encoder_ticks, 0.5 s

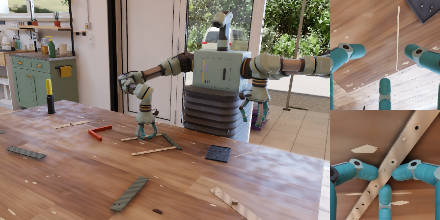R joints 67 43 -77 109 -144 112 151, 459 -209 0, 0 0 -100, 56 83 0, 21, tips 0 -18 133, 16 10 133, -16 10 133. L joints 112 64 -103 129 -113 108 -60, 368 293 173, 0 0 -100, 0 -100 0, 60, tips 0 38 147, 33 -19 147, -33 -19 147. Torso joints 281. Base. Camera 1485 529 536, -82 -50 -29, -53 85 3
2805,2538,1169,3283,410,3324,3766,21,0,-18,133,16,10,133,-16,10,133,3324,2773,870,3521,763,3273,1367,60,0,38,147,33,-19,147,-33,-19,147,281,0,0,2048

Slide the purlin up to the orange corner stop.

2805,2538,1169,3283,410,3324,3766,0,0,-12,128,7,4,127,-9,5,127,3324,2773,871,3521,763,3272,1367,60,0,38,147,33,-19,147,-33,-19,147,281,0,0,2048
